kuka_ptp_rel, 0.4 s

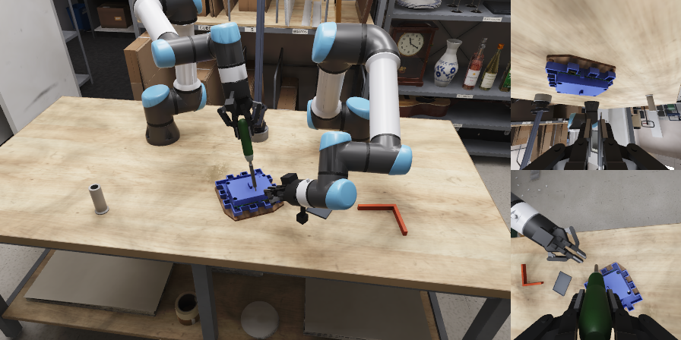R joints 32 7 90 114 87 35, 496 29 333, 22 20 -96, -1 -98 -21, 30. L joints 0 31 84 68 48 31, 568 123 168, -56 -66 -50, 77 -64 0, 11. Camera 1449 198 917, -79 -11 -60, -14 99 0

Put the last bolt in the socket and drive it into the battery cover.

R: PTP_REL {A1 -1.11, A2 4.02, A3 -4.32, A4 -12.89, A5 3.17, A6 -1.66}
R: GRIP(10.4)
L: PTP_REL {A1 -1.31, A2 -12.20, A3 11.29, A4 19.94, A5 14.84, A6 10.84}
